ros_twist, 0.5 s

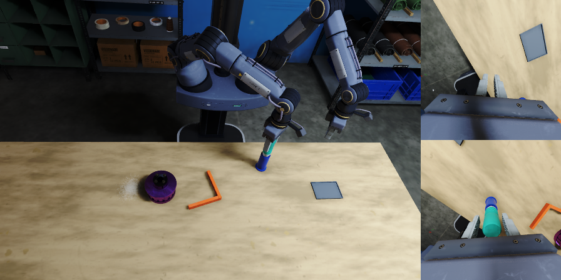R 488 140 159, 1 0 -100, 72 -70 1, 50. L 428 399 152, 0 0 -100, 87 -49 0, 14. Base. Camera 1146 -197 987, -63 10 -77, 5 100 8

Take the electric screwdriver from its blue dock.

right_twist: {linear: {x: -0.001, y: -0.002, z: -0.046}, angular: {x: 0.00, y: 0.00, z: 0.00}}
right_gripper: {position: 0.050}
left_twist: {linear: {x: 0.000, y: 0.000, z: 0.000}, angular: {x: 0.00, y: 0.00, z: 0.00}}
left_gripper: {position: 0.014}
cmd_vel: {linear: {x: 0.000, y: 0.000}, angular: {z: 0.000}}
